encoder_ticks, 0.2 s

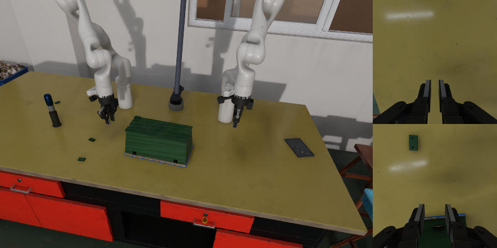R joints -29 33 -57 115 35 51 33, 415 -257 139, 0 1 -100, -98 17 0, 30. L joints -41 19 -47 105 16 62 82, 430 359 231, 0 -1 -100, -100 6 0, 11. Camera 1310 263 809, -81 -11 -58, -17 98 5
1722,2422,1404,3360,2449,2626,2420,30,1580,2269,1513,3244,2225,2756,2982,11

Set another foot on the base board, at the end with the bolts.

1668,2461,1430,3372,2500,2593,2434,30,1581,2269,1513,3244,2225,2756,2982,11
